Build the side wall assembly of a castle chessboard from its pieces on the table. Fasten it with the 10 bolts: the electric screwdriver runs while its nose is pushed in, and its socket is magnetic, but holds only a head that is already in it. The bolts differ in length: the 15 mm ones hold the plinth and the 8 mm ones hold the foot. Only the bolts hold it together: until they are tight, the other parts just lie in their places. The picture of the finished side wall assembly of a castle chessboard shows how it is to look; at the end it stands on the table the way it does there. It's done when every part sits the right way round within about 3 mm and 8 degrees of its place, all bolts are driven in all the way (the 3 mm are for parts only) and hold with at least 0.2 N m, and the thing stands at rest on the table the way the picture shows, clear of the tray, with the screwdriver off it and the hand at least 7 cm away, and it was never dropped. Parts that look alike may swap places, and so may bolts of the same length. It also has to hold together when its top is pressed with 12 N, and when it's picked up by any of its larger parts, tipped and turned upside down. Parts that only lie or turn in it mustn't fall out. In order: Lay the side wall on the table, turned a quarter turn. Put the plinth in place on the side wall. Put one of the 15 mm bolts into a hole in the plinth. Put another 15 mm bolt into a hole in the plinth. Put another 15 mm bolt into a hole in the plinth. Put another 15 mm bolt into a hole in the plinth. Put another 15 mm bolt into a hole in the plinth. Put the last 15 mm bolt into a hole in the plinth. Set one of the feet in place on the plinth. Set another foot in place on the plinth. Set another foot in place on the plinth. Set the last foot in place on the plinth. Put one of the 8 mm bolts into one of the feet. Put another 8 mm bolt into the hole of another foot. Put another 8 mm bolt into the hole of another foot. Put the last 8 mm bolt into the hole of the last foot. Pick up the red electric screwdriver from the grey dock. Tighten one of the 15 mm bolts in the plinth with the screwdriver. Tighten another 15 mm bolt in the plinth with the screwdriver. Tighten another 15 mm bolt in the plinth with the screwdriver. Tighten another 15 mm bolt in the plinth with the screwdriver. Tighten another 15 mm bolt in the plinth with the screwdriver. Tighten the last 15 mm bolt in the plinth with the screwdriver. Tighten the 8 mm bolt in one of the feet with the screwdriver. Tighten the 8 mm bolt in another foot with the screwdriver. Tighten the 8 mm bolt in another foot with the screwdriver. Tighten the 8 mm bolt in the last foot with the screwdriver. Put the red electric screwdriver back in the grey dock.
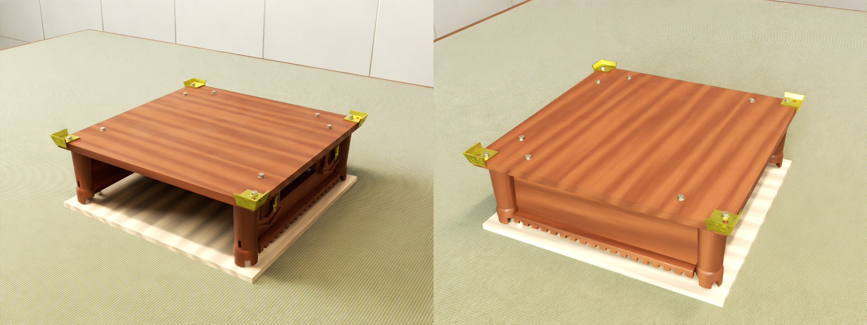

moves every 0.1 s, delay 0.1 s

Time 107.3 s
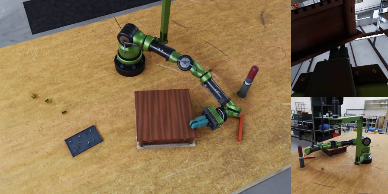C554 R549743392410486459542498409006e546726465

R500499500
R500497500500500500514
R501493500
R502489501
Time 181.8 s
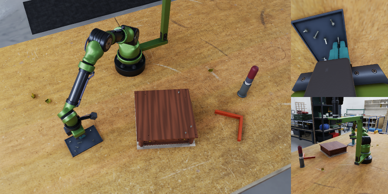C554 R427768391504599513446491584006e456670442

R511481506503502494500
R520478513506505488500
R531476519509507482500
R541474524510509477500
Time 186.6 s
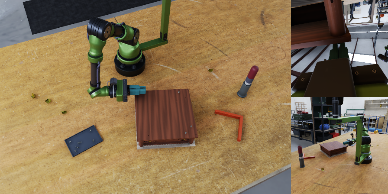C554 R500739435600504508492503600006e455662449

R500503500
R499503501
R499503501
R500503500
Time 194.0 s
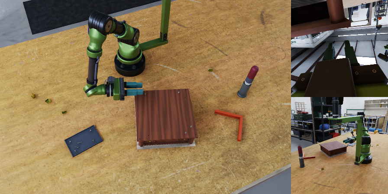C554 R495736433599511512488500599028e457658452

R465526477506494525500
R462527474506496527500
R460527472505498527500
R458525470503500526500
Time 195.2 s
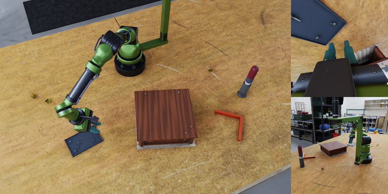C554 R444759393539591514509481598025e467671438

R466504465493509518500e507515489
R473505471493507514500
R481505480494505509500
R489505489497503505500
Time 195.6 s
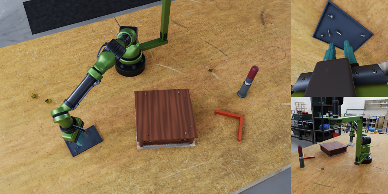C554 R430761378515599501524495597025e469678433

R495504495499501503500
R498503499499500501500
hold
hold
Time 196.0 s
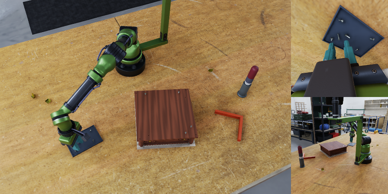C554 R427762375510600498526500597025e469680432

R500500500
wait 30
R500500500500500500487
R501502500
R502504499
R502506499500501500500
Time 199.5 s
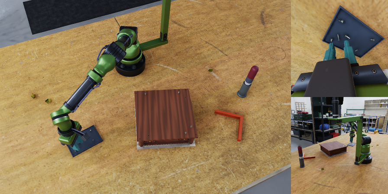C554 R427763375510599497526500597025e469679432

R502507499
R502507499
R502506499
R501505500
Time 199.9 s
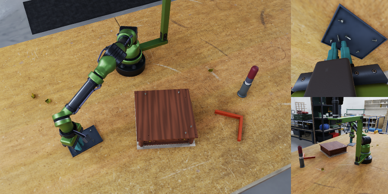C554 R428766375510599497527500596012e469681432

R500504501
R500504500
R499504500
R499503500
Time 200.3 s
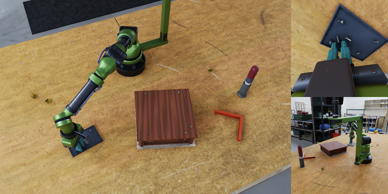C554 R428768375510599497527500596012e469681431

R500503500
hold
R501503500
R501502500500500500488
hold
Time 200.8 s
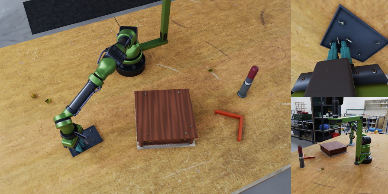C554 R428768375510599497527500596012e469682431

hold
hold
hold
hold
hold
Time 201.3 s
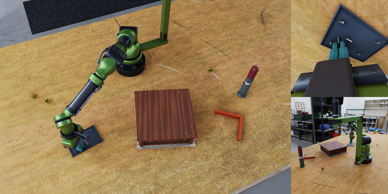C554 R428768374510599497527500596006e469682431

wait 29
R500502500
R500500500
R502496501
R504489501500500498500
R511482501499498494500
R521478502497495489500
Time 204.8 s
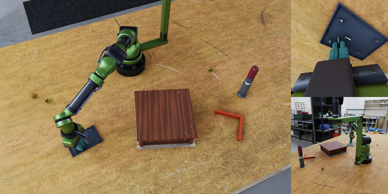C554 R429766375511599497527500596006e469681432

R533477504496493482500
R544477505495491476500
R550477507495490472500
R553476507496489470500
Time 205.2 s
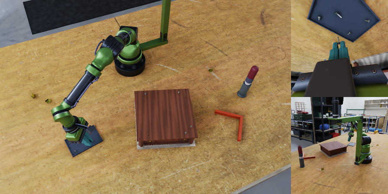C554 R442757376535593494517500599006e466673436

R554476508497488469500
R554477509498488468500
R554478509500488467500
R553479509501488467500
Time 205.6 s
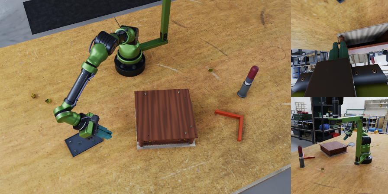C554 R465746380573568500500500600006e461672439

R551481510502489468500
R549484510503489470500
R542488509504490474500
R532493507504492479500
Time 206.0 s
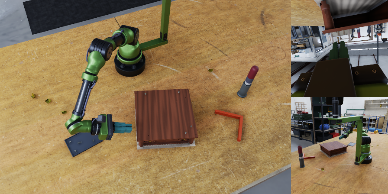C554 R488738385595527516483501599006e456679436

R522499505503495486500
R512502502502497492500
R505502501
hold
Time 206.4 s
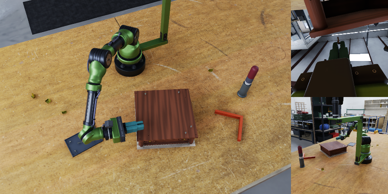C554 R498737387597504525475501597006e455686432

R500501500
hold
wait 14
R501500499
R502501497
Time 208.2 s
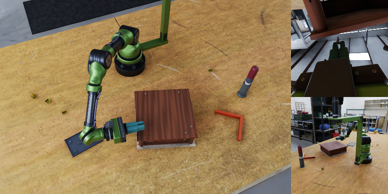C554 R498737387597504525475501597006e455687432

R505502494
R507502491
R508502490
R508503490
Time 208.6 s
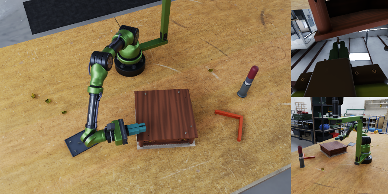C554 R500738385597504526474501597006e456689431

R507503493
R506504496
R504503498
R503503499
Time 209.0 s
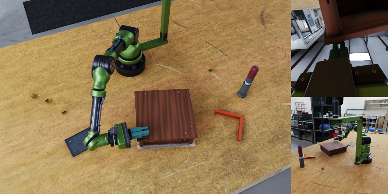C554 R503739382597504525475501597006e458692429

R501504500
R500504500
R500503499
R500502499
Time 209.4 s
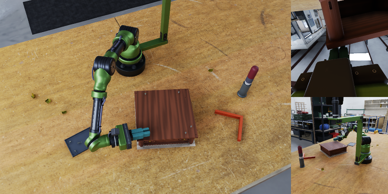C554 R504741381597504525475501597006e459693429

R501502500
R501503500
hold
R500502500
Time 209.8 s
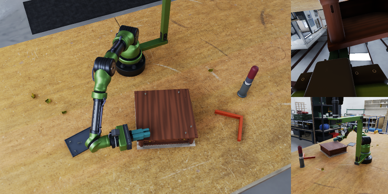C554 R504742381597504525475501597006e459693429

hold
hold
hold
hold
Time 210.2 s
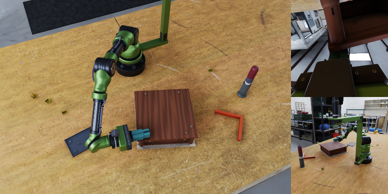C554 R504742381597504525475501597006e459694428

hold
R500501500
R500502500
R500503500
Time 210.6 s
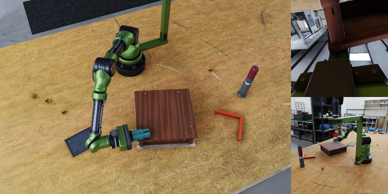C554 R504742381597504525475501597006e459694428

R500503500
R500503500500500500514
R500502500500500500504
R500500500
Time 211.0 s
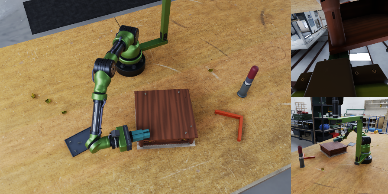C554 R504744381597504525475501597006e459695428

R500497500
R500494500500500500514
R499490500
R498487499
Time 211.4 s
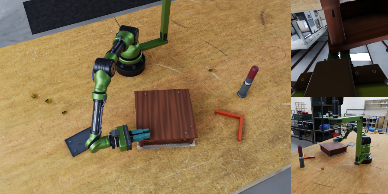C554 R504742381597504525475501597010e459694428

R496486499
R495488500
R496491500
R498495500
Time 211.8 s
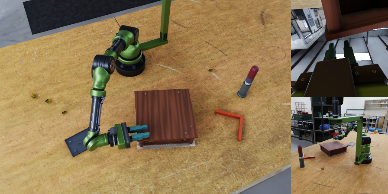C554 R503737381597504525475500597024e458691430

hold
hold
hold
hold
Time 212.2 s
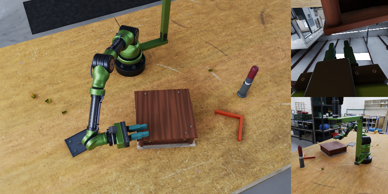C554 R502736381597504525475501597024e458690430

hold
hold
hold
hold
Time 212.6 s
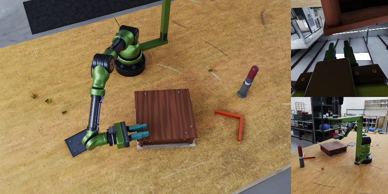C554 R502736381597504525475501597024e458690430

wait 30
R500500500500500500504
R500498500499500500500
R499496501498500500500
R498492503493499499500
R497489506487498498500
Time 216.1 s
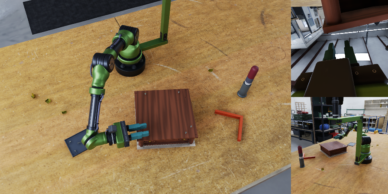C554 R502735381597504525474503597028e458689430

R495488509480496498497
R494489512474495497500
R492492513469493498500
R490497513468492499507e492487510
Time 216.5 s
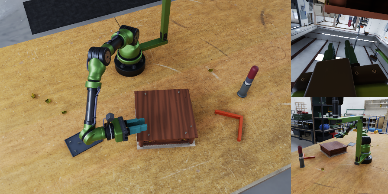C554 R500730385595509529470535588028e454684434

R489503513468491500500
R488508514468490501500
R487512513468488502500
R485515512469487503500
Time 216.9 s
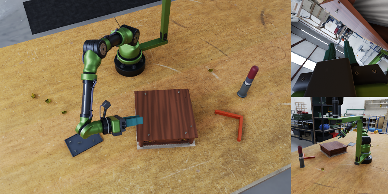C554 R494732391591525534459572556025e450679438

R482518511470485505500
R480520510470484506500e501491506
R478522508471483506500
R476523507473481507500
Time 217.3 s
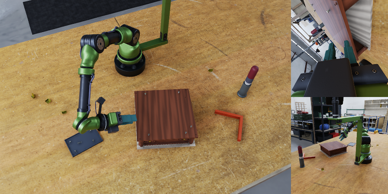C554 R487740396580547537447584509025e448675441

R473523505474480508500e505492503
R471522504475479508500
R469520502476477509500
R468519500477476509500
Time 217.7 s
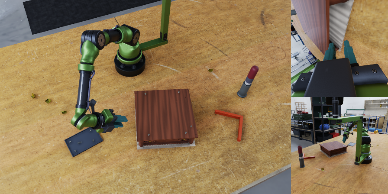C554 R474750398562569536443572460025e449672443

R466517497478476510500e508491503
R464516496479475510500
R463514494481474511500
R462513492482474512500
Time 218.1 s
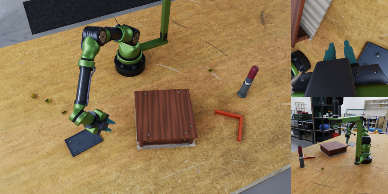C554 R459757396539587530458545421025e450669445

R463512489483473512500
R463510487484473512500
R463506486485472513500e504494503
R464502485486472514500e509493502
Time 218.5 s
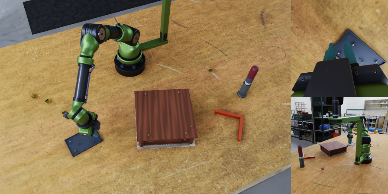C554 R443762391513598516490518402025e449667447

R466500483488473514500
R467499482489474514500
R472500484491477512500
R479501488494482510500
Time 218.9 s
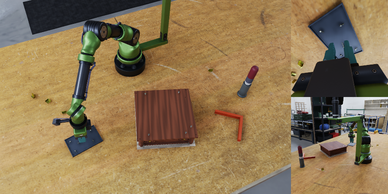C554 R428762383489599499528502404025e451665448

R486501492496488507500
R493502495498494504500
R497501498499498502500
hold
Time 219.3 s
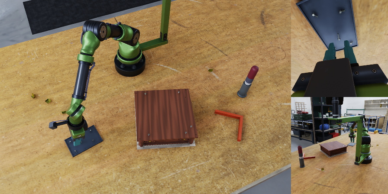C554 R423762380481598492543500410025e451665449

R500500500
R500501500500500500500
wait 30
R500500500500500500487
hold
R499502500
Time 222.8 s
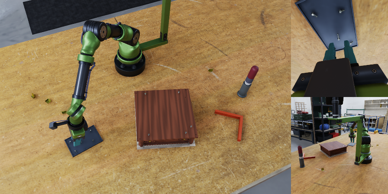C554 R423763380481598491543500410025e451665448

R498505499
R497507498500501500500
R498506499
R499505499
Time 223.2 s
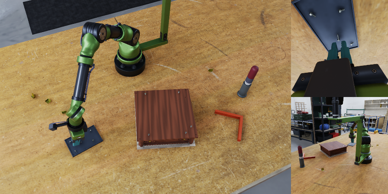C554 R422765380481598492542500409012e450666448

R499505500
R499504500
R500504501500501500500
R500503500
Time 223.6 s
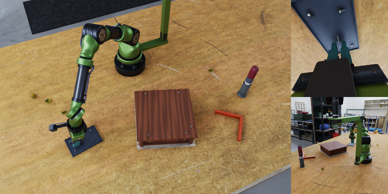C554 R422767380481598491542500409012e450667447

R500503500
R500503500
R500503500
R500502499
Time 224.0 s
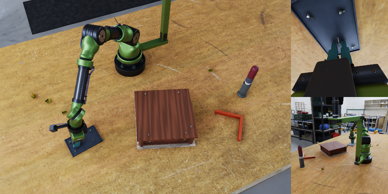C554 R422768380481598492542500409012e450668446

R500501499500500500488
hold
hold
hold
hold
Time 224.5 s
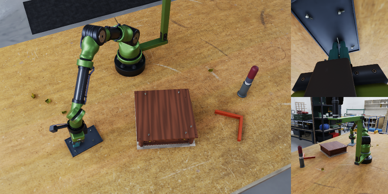C554 R422768379481598492542500409006e450668446

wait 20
R499499501
R500495501
R501488500
R505482502499499502500
